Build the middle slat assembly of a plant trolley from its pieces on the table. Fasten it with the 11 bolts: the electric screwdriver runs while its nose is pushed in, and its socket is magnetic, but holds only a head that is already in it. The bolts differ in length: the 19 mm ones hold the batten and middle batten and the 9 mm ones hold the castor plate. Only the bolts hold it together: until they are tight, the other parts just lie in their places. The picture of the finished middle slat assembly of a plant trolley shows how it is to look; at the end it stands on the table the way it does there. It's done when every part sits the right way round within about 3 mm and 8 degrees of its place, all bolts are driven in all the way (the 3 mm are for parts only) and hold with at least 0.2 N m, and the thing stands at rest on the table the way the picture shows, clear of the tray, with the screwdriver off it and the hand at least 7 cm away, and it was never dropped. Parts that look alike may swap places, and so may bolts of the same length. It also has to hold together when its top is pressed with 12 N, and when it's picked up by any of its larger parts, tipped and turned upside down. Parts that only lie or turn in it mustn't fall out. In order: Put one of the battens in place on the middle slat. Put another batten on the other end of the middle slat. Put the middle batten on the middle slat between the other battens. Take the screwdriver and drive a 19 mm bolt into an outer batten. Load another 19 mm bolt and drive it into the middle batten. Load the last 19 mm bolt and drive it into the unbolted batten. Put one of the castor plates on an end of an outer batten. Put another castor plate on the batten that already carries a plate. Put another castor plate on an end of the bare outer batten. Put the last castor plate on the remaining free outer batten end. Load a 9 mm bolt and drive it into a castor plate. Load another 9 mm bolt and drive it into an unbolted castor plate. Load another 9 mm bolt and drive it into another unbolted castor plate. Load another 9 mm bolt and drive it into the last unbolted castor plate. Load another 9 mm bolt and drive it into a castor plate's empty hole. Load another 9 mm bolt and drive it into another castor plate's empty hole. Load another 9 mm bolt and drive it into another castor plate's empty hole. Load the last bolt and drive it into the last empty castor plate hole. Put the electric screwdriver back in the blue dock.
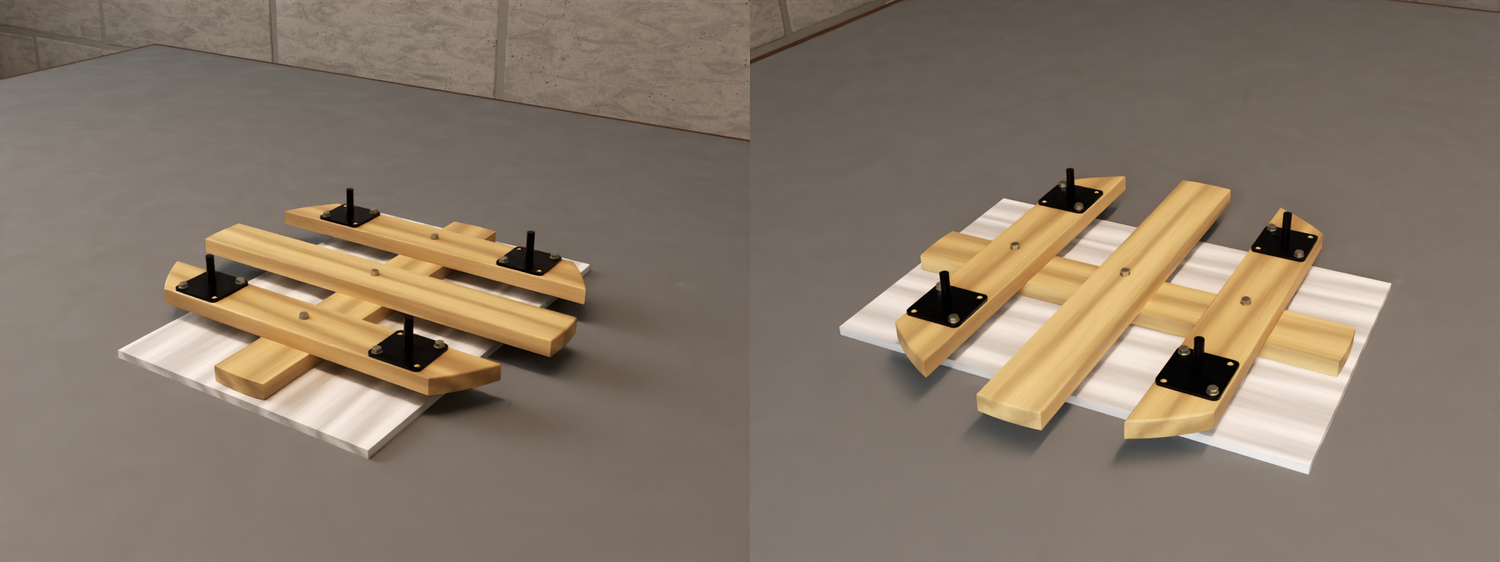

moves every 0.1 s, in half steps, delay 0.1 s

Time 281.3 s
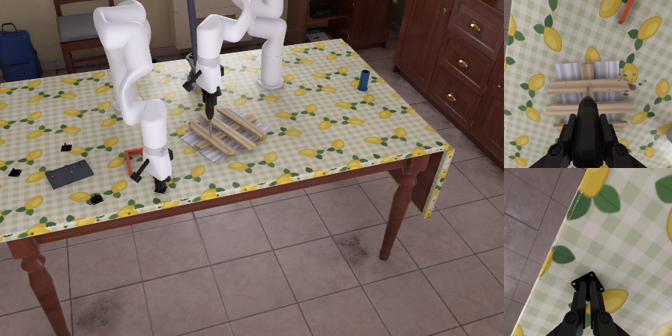C541 R427796570500600500426500568005e397682657 L468752638499600499435500576031e519665729

hold
hold
hold
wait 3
Le511502493
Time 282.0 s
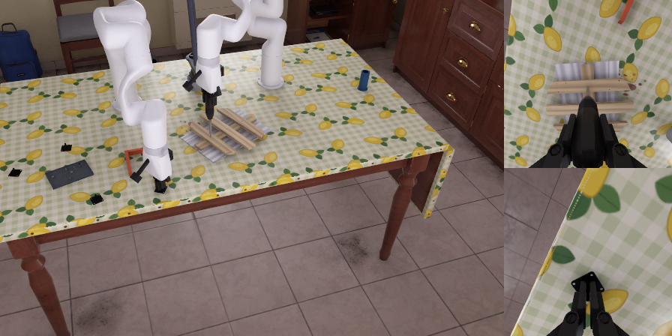C541 R427796570500600500426500568004e397682657 L468752638499600499435500576031e519665729

hold
hold
hold
hold
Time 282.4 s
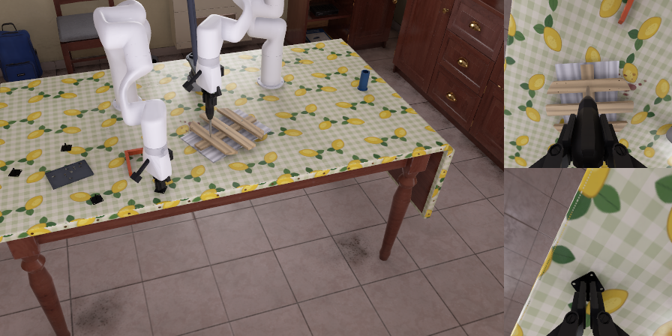C541 R427796570500600500426500568004e397682657 L468752638499600499435500576031e520665728

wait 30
L500504500
L500512500
L500520500
L500518500
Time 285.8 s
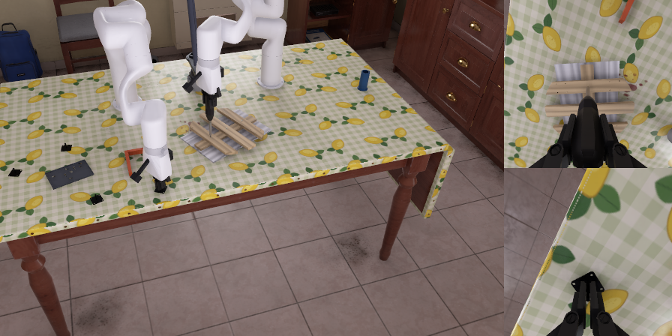C541 R427796570500600500426500568004e397682657 L468754638499600499435500576031e520665728

L500512500
L501518503
hold
hold
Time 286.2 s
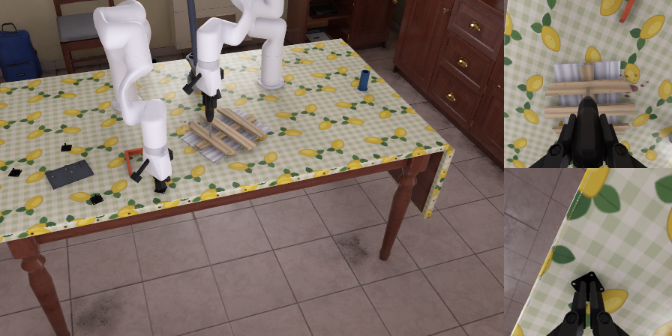C541 R427796570500600500426500568004e397682657 L467755638499600499435500576031e520666727

L502512501
hold
hold
hold
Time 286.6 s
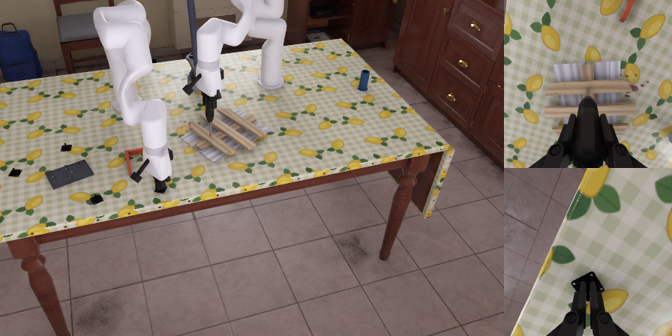C541 R427796570500600500426500568004e397682657 L467755638499600499435500576031e520666727

hold
L501512503
hold
L500512500
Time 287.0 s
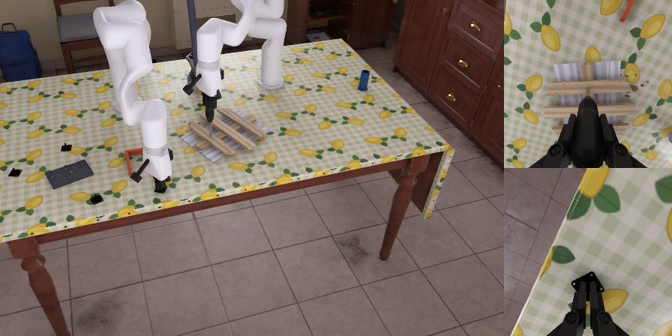C541 R427796570500600500426500568004e397682657 L468755638499600499435500576031e520666727

L500512500
hold
hold
L502512501
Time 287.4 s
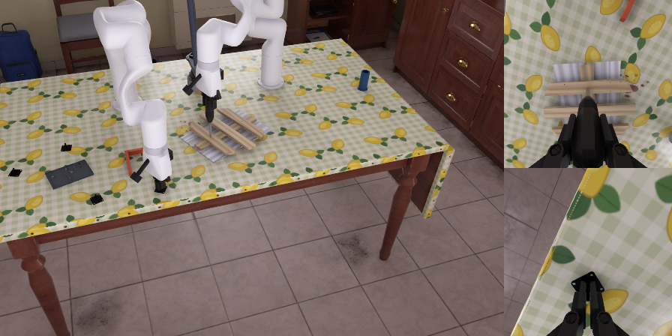C541 R427796570500600500426500568004e397682657 L467755638499600499435500576031e520666727

hold
hold
hold
L501512503
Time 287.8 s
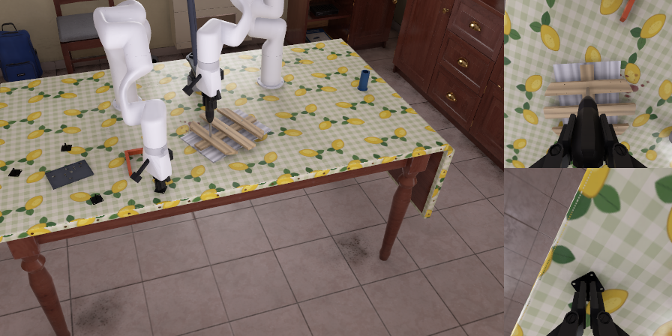C541 R427796570500600500426500568004e397682657 L467755638499600499435500576031e520666727

hold
hold
L500512500
hold
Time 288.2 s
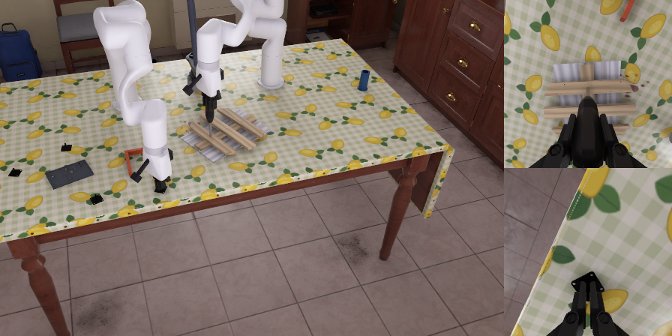C541 R427796570500600500426500568004e397682657 L467756638499600499435500576031e520666727

hold
L502512501
hold
hold
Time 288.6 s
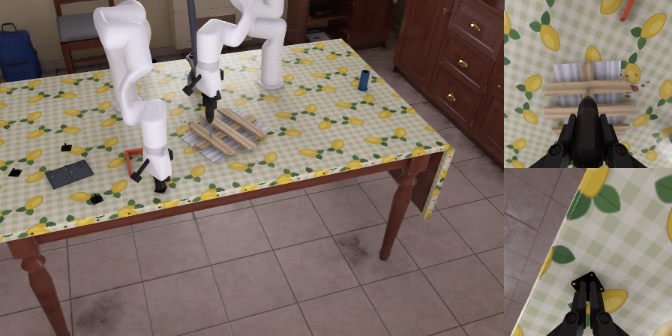C541 R427796570500600500426500568004e397682657 L467756638499600499435500576031e520666727

hold
L501512503
hold
hold
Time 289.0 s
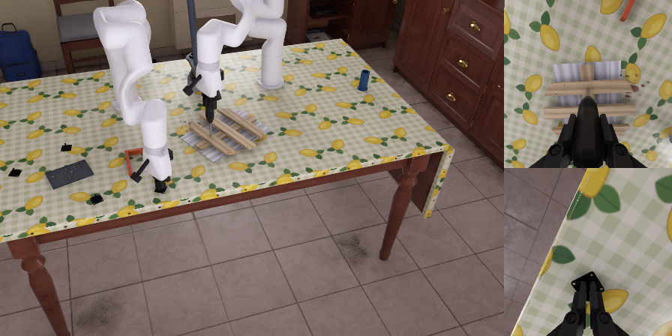C541 R427796570500600500426500568004e397682657 L468756638499600499435500576031e520666727

L500512500
hold
hold
L501512503
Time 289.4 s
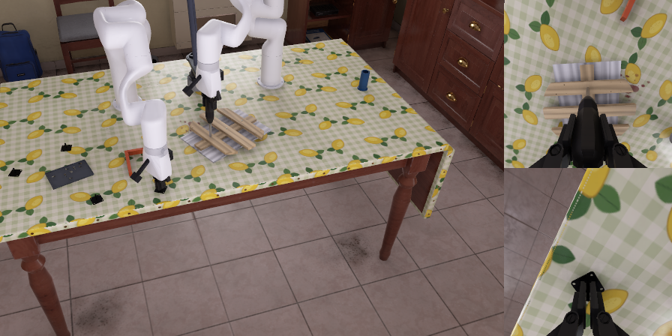C541 R427796570500600500426500568004e397682657 L467756638499600499435500576031e520666727

hold
L502512501
hold
hold
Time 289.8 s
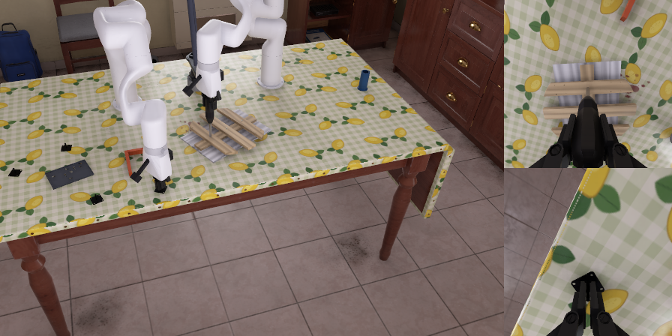C541 R427796570500600500426500568004e397682657 L467756638499600499435500576031e520666727

hold
L501512503
hold
hold
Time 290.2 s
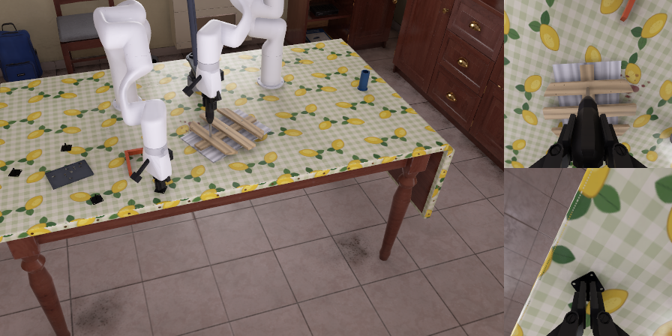C541 R427796570500600500426500568004e397682657 L467756638499600499435500576031e520666727

L500512500
hold
hold
hold
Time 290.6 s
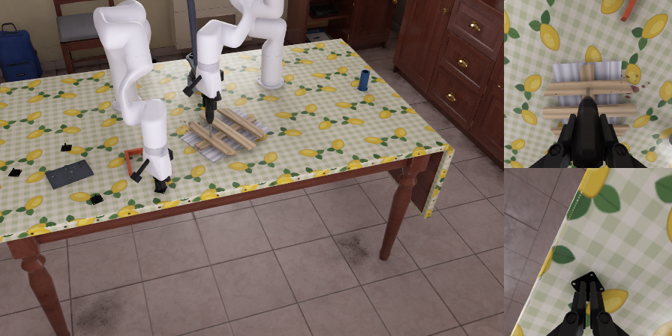C541 R427796570500600500426500568004e397682657 L467757637499600499435500576031e520666726

hold
hold
Le508500494
hold
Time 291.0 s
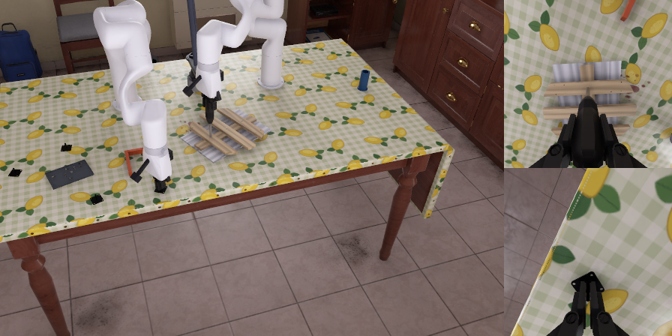C541 R427796570500600500426500568004e397682657 L467757638499600499435500576031e520666727

hold
hold
hold
hold
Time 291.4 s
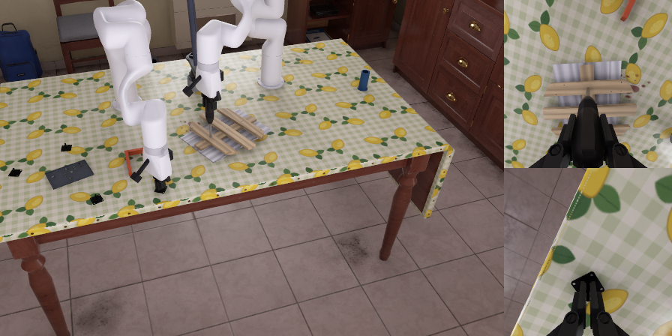C541 R427796570500600500426500568004e397682657 L467757638499600499435500576031e521666726

hold
hold
hold
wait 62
L508510502
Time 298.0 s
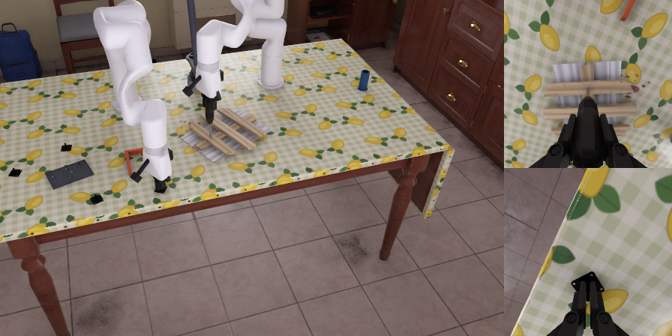C541 R427796570500600500426500568004e397682657 L467757637499600499435500576031e521666726

L518506503498500506500
R500494500 L528506505498500512500
R500484500 L537508503499500516500
R502464501 L541508504498500520500
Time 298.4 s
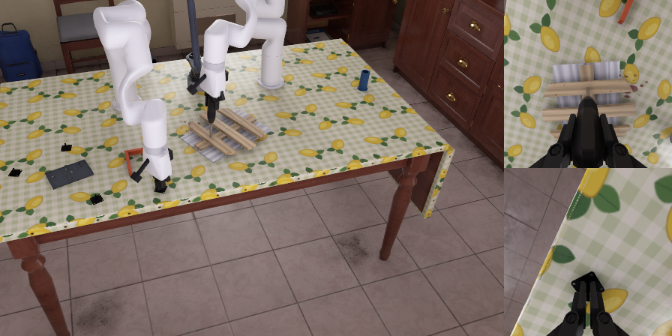C541 R427794570500600500426500568004e396682657 L471756638489599498436494577031e524664730

R506442506500502500500 L542510505497500522500
R521432519500508500500 L540512506500500521500
R544436541500514500500 L536514505500498521500
R563456561502518501500 L532514506498498518500
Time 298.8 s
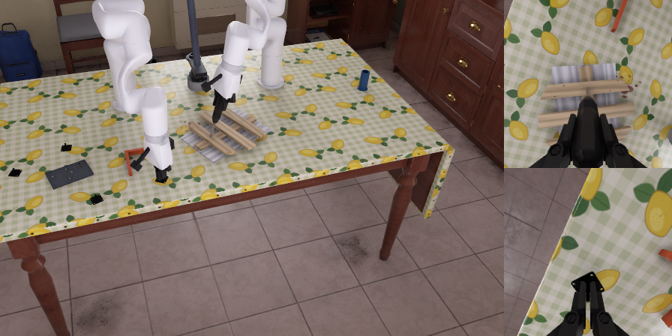C541 R430783572500600499429501570004e395678661 L478757638471596496438484577031e526662735

R572474571502522501500 L524510505500500515500
R575484574500526500500 L513500504500500508500
R575492576500524500500 L506488502501500503500
R577492574500524500500 L507466504
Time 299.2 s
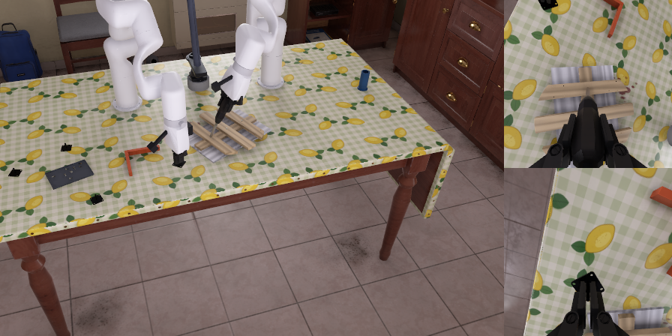C541 R445778587500600500441500581004e397673670 L482758639461592495440479577031e527662737

R579492575502524501500 L517442505
R579492577502524501500 L536430513
R575490574500524500500 L562442530499500502500
R575490574500524500500 L582456540
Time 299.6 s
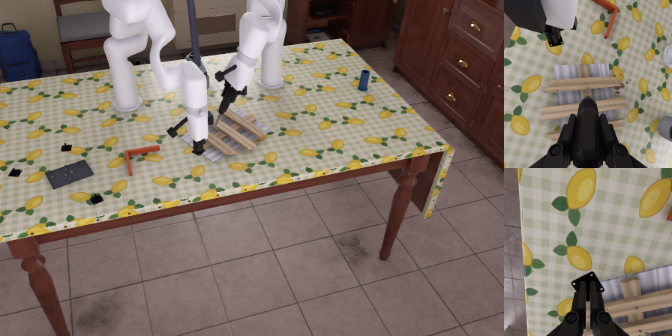C541 R463776604500600500458500591004e401670678 L488746643461592496440479577031e527660747

R579492577500524500500 L592462541
R572500571500524500500 L591464545
R566514564500520500500 L595464544
R548532546500516500500 L593464544
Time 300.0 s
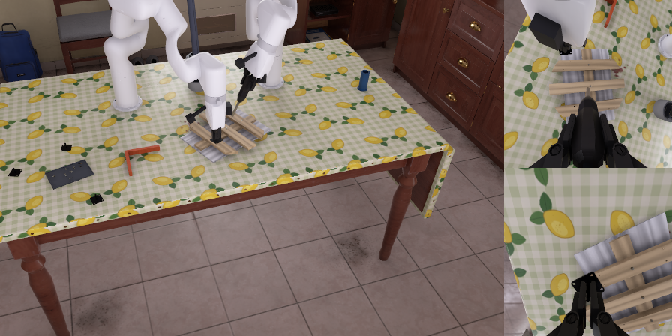C541 R478776619500600500474500597004e405670682 L507739651461592495440479577031e527660759

R527548527 L593464546
R512544510500504500500 L595464544
R501538503 L595464544
R502522501 L593466544
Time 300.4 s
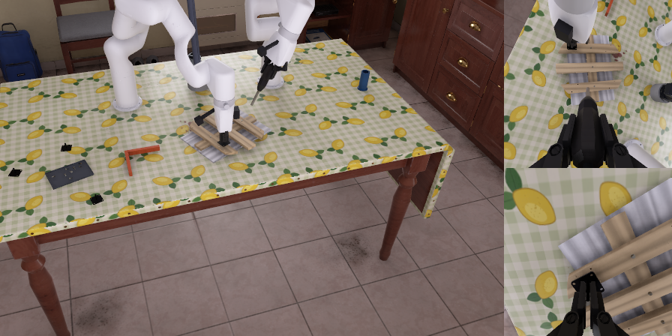C541 R481785623499600501478499598004e408673681 L524733660461592495440478577031e526660765

R501512498 L593464544
R498506499 L584468541
L567474533
L551480524
